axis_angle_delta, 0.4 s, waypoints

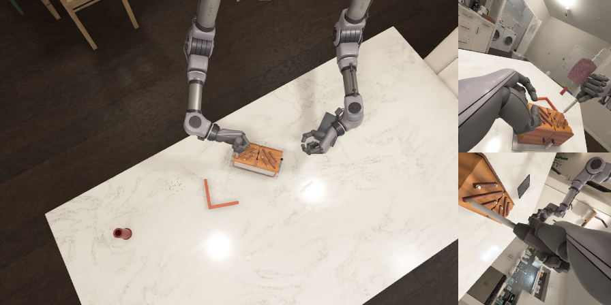R 513 -157 267, 84 47 -26, -51 86 -8, 0, tips 64 96 78, 20 32 76, 5 29 63, -10 28 59, -27 39 71. L 440 68 202, -7 -93 -36, -99 10 -6, 1, tips 15 -35 108, 22 -58 109, 5 -44 74, -11 -40 66, -27 -38 59. Base. Camera 820 -215 1358, -29 0 -96, 2 100 0

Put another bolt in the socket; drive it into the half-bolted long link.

right position: 0.0 0.1 -0.9; rotation: -0.52 0.86 0.01 0.3; thumb: 0.1 -0.1 0.2; index: 0.0 0.0 -0.5; middle: 0.0 0.2 -0.4; ring: 0.0 0.1 -0.3; little: 0.0 0.0 -0.2
left position: 0.0 0.0 0.0; gripper: 0.1; thumb: 0.0 -0.1 0.0; index: 0.0 0.0 0.0; middle: 0.0 0.0 0.0; ring: 0.0 0.0 -0.1; little: 0.0 0.0 -0.1
